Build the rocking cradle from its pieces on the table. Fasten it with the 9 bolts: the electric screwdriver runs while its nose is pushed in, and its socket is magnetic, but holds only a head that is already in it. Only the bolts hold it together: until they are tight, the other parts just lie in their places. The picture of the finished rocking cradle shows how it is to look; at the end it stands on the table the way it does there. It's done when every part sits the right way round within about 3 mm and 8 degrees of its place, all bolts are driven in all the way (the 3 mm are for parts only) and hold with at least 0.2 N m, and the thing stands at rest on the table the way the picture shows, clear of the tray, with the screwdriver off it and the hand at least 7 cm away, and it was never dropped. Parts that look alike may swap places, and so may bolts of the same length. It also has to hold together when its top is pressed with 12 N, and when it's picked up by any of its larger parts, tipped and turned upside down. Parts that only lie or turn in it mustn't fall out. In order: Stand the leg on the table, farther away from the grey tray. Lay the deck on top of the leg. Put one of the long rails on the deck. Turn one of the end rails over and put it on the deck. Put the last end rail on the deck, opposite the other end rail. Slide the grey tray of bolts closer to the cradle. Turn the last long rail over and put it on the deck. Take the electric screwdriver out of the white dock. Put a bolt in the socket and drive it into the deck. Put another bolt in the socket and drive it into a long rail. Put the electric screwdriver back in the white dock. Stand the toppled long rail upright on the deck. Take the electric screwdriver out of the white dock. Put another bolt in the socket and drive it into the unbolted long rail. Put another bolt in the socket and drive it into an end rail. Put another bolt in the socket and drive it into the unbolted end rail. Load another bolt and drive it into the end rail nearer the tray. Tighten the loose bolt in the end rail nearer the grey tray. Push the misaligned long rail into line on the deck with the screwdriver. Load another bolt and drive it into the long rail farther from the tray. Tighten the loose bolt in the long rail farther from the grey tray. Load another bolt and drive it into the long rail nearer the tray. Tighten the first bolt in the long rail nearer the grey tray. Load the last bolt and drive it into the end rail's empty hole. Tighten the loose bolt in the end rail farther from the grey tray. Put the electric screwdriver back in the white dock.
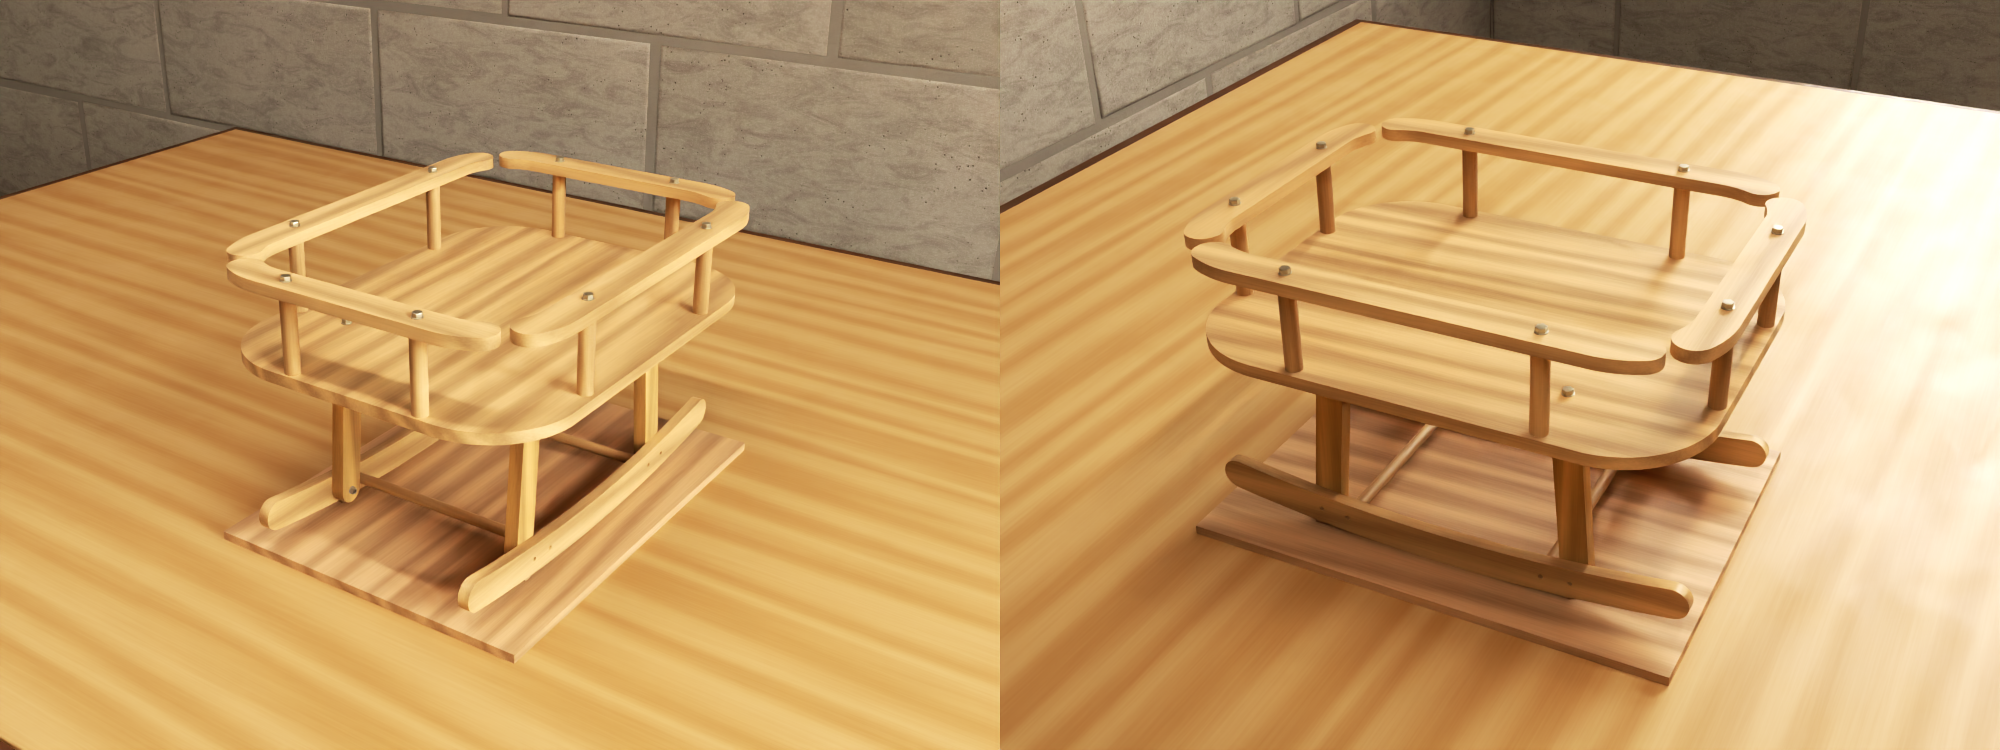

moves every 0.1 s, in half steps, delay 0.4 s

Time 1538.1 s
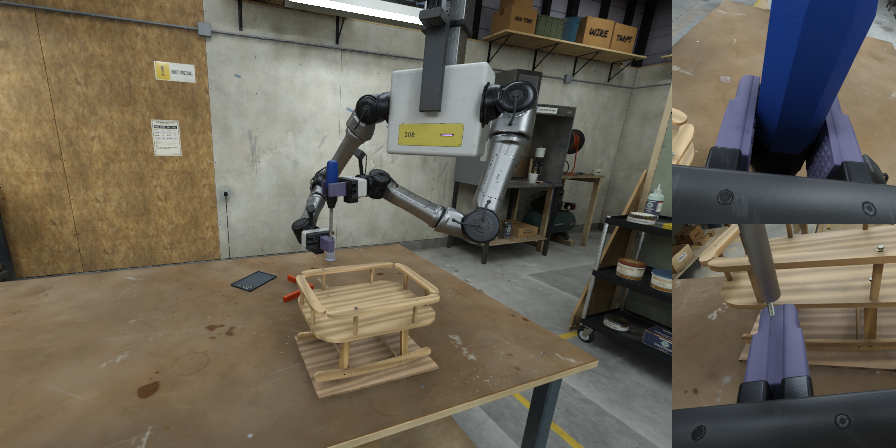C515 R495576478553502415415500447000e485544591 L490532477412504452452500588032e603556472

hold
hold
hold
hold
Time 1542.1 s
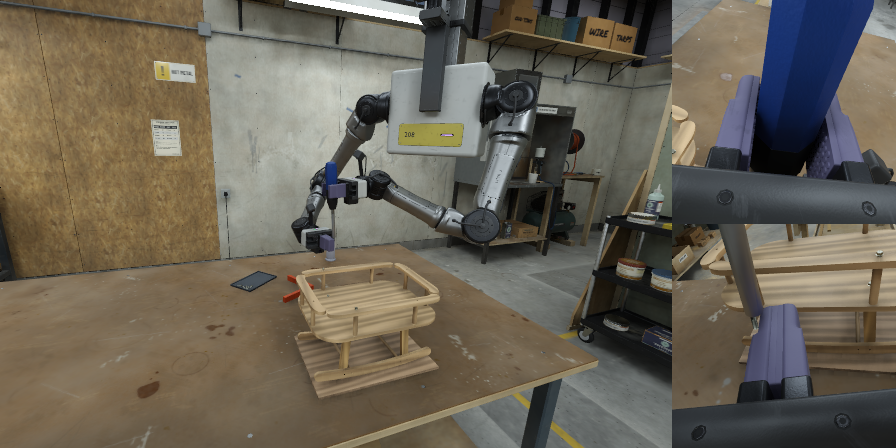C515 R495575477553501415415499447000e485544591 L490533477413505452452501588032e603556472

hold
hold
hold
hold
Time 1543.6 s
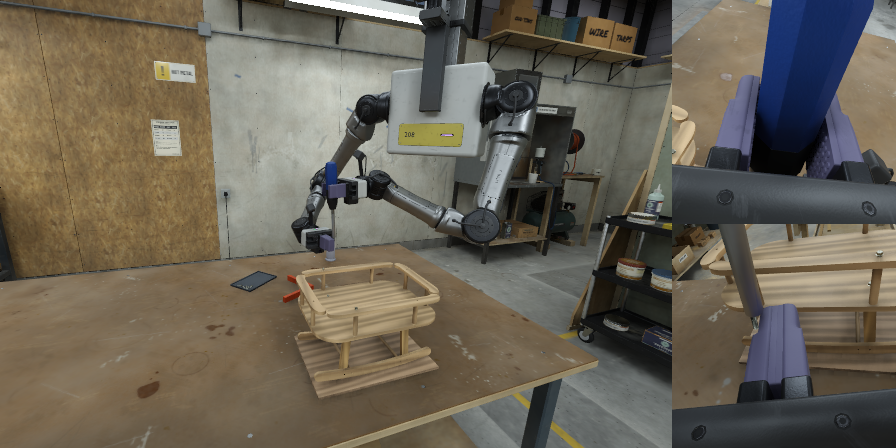C515 R495575477553501415415499447000e485544591 L490533477413505452452501588032e603556472

hold
hold
hold
hold
hold
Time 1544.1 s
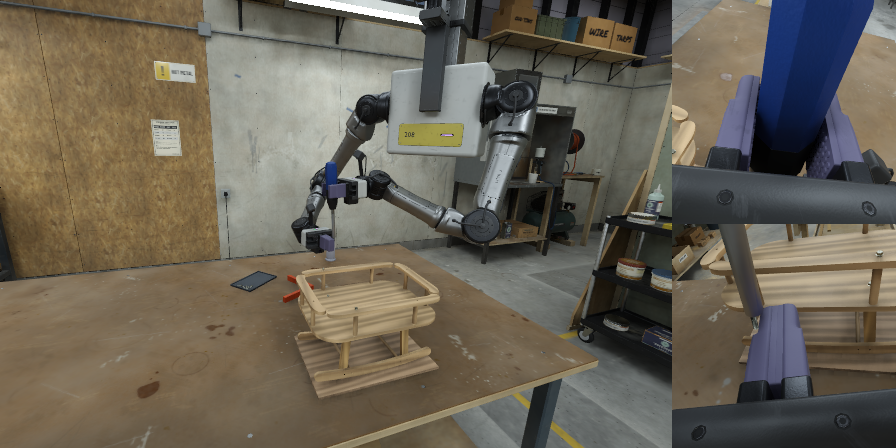C515 R495575477553501415415499447000e485544591 L490533477413505452452501588032e603556472

hold
hold
hold
hold
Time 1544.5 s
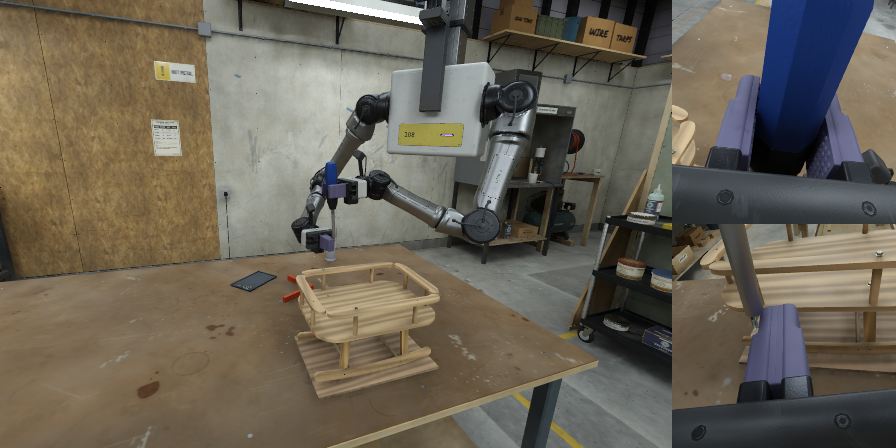C515 R495575477553501415415499447000e485544591 L490533477413505452452501588032e603556472

hold
hold
hold
hold
hold
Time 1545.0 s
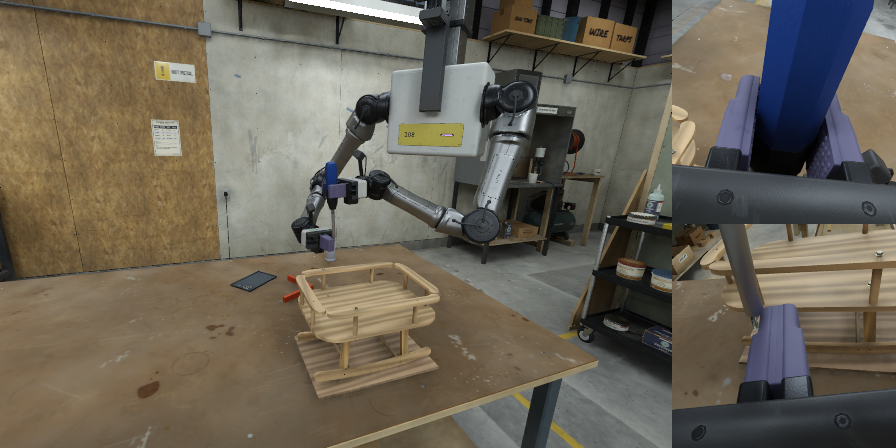C515 R495575477553501415415499447000e485544591 L490533477413505452452501588032e603556472

hold
hold
hold
hold
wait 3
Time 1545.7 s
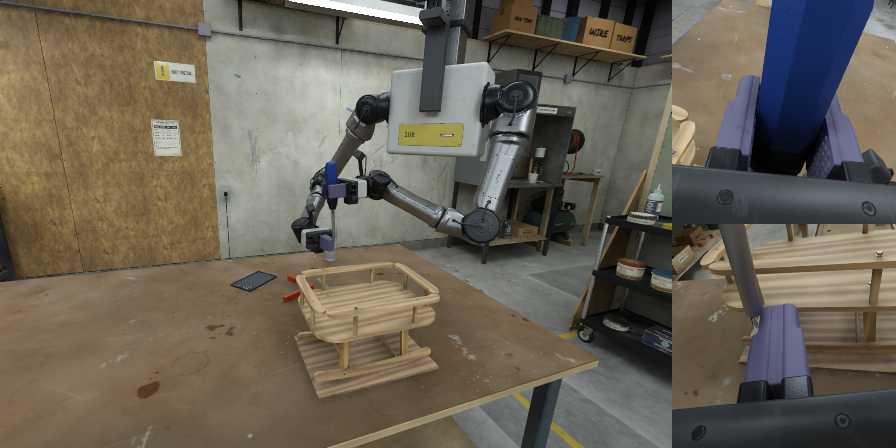C515 R495575477553501415415499447000e485544591 L490533477413505452452501588032e603556472

hold
hold
hold
hold
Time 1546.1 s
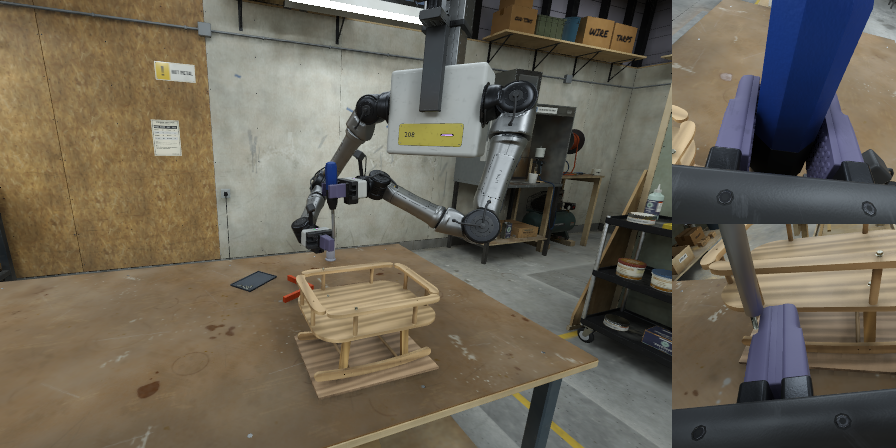C515 R495575477553501415415499447000e485544591 L490533477413505452452501588032e603556472

hold
hold
hold
hold
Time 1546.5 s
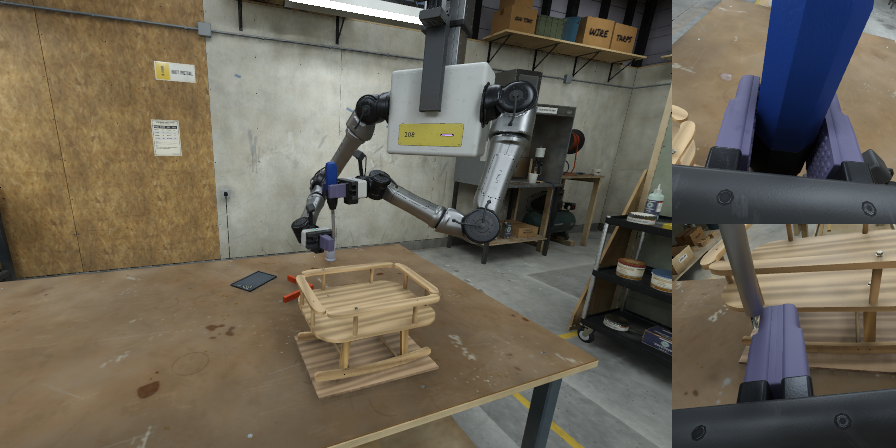C515 R495575477553501415415499447000e485544591 L490533477413505452452501588032e603556472

hold
R499500501
R496500504
R494500508
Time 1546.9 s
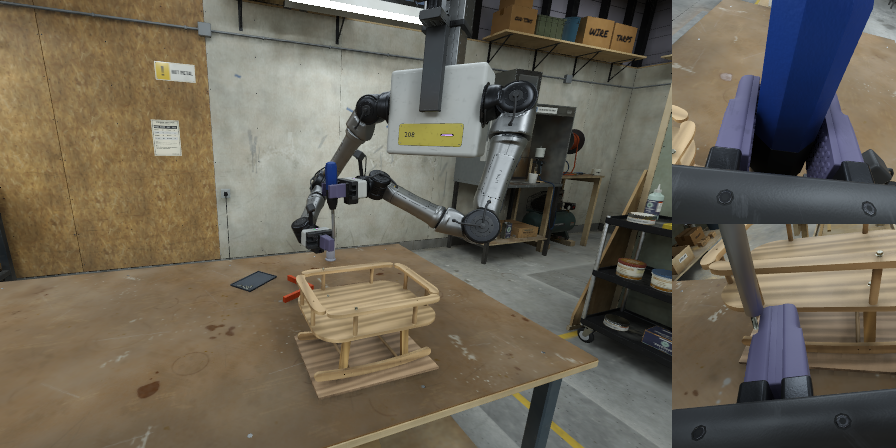C515 R495575477553501415415499447000e485544591 L490533477413505452452501588032e603556472

R493500510
R491500508
R491500508
R491502511
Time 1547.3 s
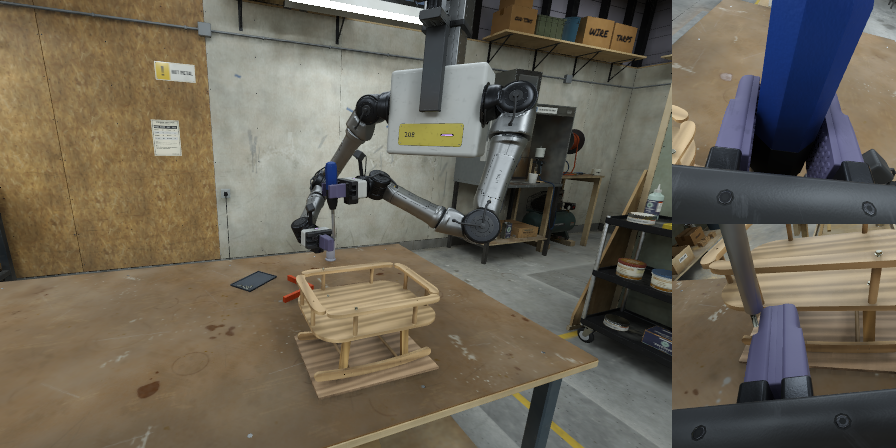C515 R494575478553501415415499447000e485544591 L490533477413505452452501588032e603556472

R494502514
R495500513500500500520
hold
hold
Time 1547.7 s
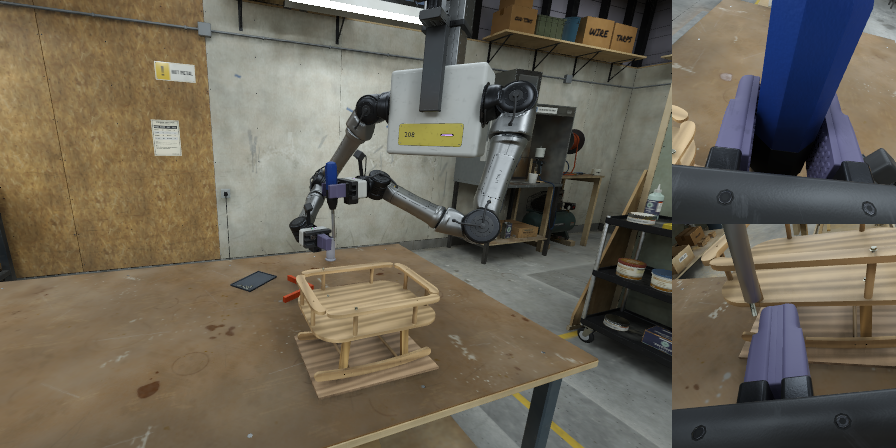C515 R493575480553501415415499447000e485543592 L490533477413505452452501588032e603556472

R500500500
hold
hold
hold
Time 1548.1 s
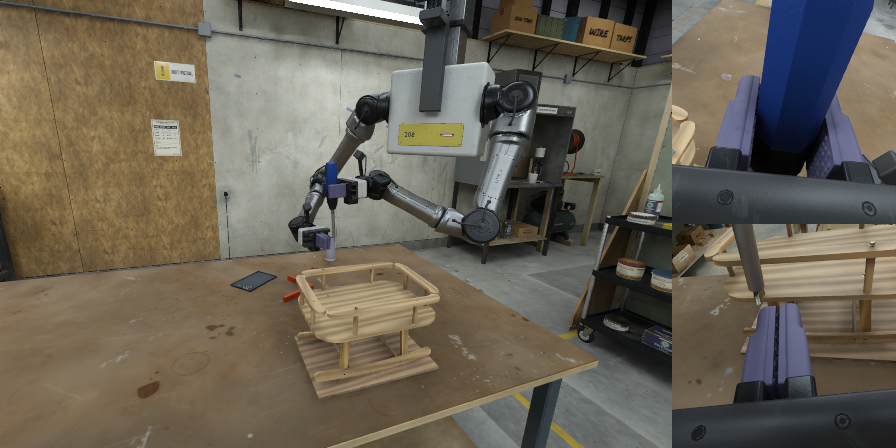C515 R492575482553501415415499447005e485542594 L490533477413505452452501588032e603556472

hold
hold
hold
hold
hold
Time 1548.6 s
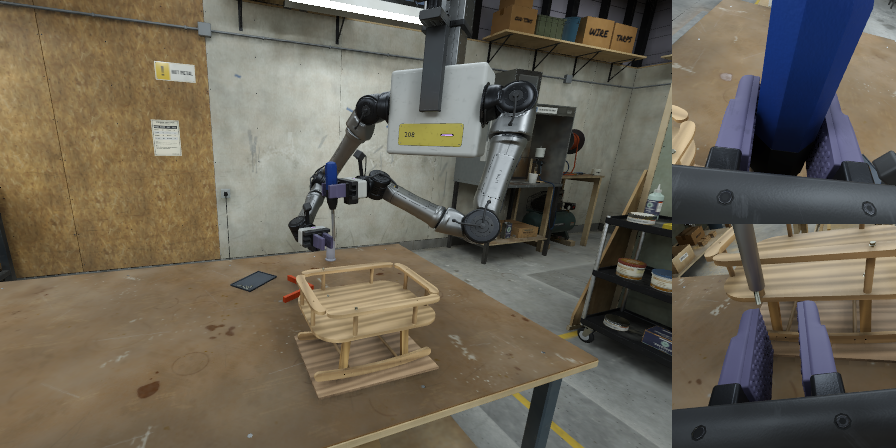C515 R492575482553501415415499447020e485542594 L490533477413505452452501588032e603556472

hold
hold
hold
hold
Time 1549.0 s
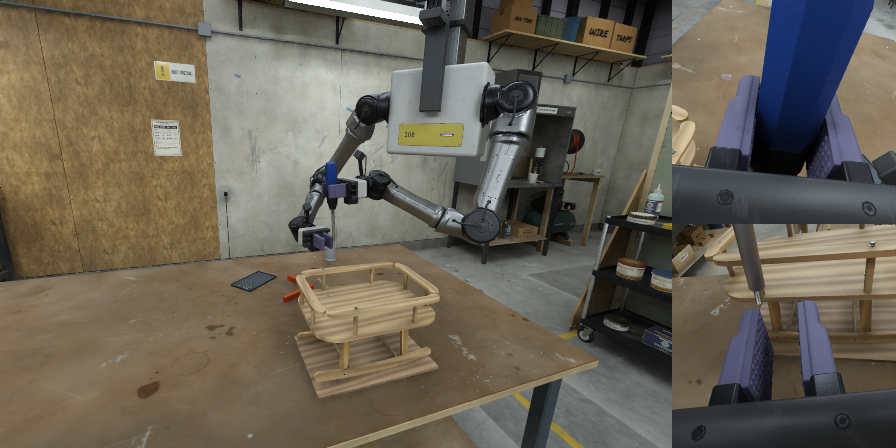C515 R492575482553501415415499447020e485542594 L490533477413505452452501588032e603556472

hold
hold
hold
hold
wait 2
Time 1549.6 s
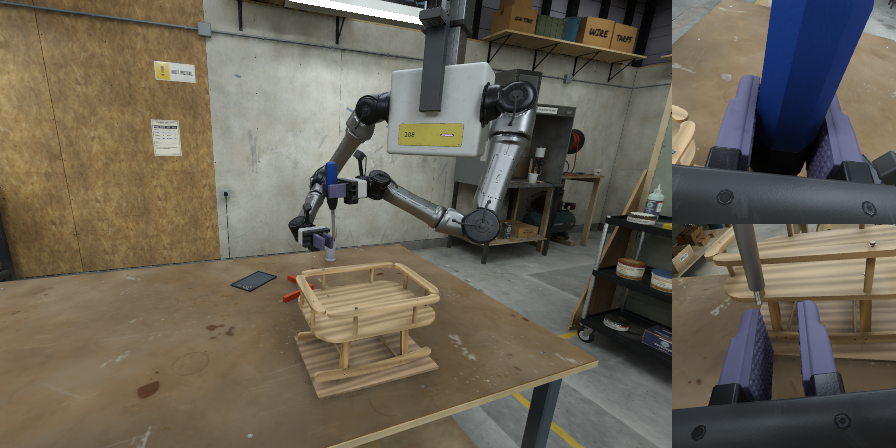C515 R492575482553501415415499447020e485542594 L490533477413505452452501588032e603556472

hold
hold
hold
hold
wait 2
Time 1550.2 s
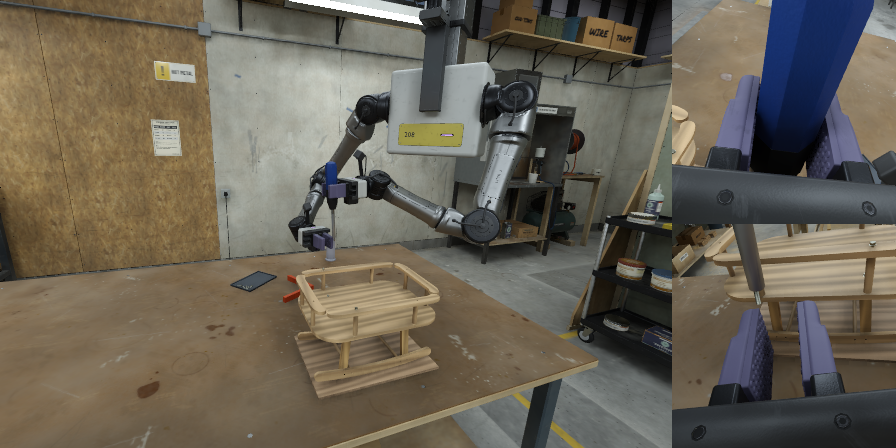C515 R492575482553501415415499447020e485542594 L490533477413505452452501588032e603556472

hold
hold
hold
hold
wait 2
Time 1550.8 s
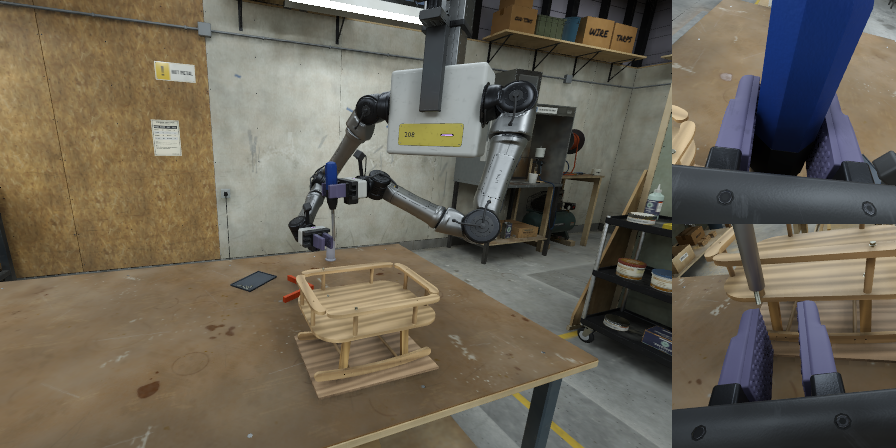C515 R492575482553501415415499447020e485542594 L490533477413505452452501588032e603556472

hold
hold
hold
hold
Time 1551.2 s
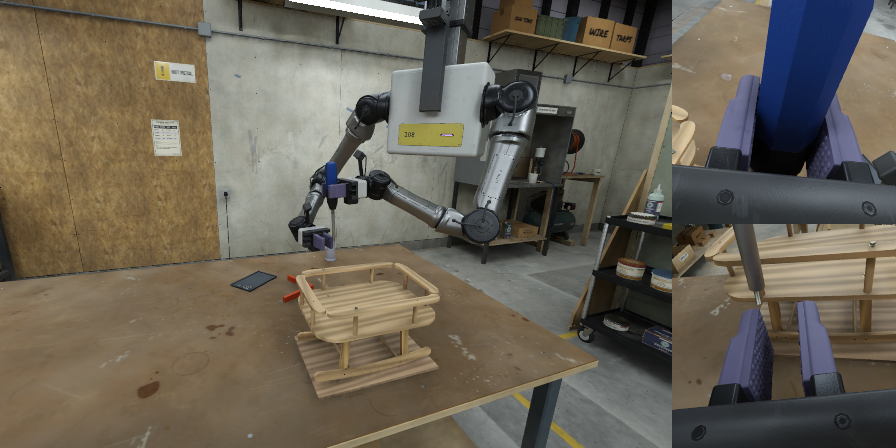C515 R492575482553501415415499447020e485542594 L490533477413505452452501588032e603556472

hold
hold
hold
hold
hold
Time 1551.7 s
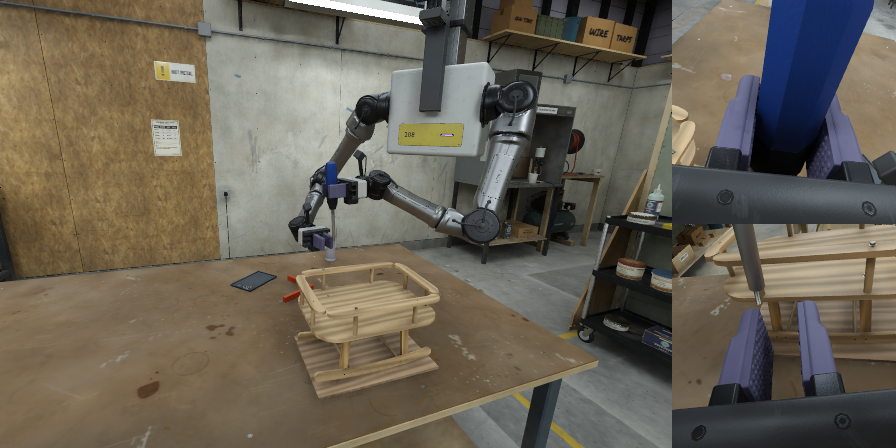C515 R492575482553501415415499447020e485542594 L490533477413505452452501588032e603556472

hold
hold
hold
hold
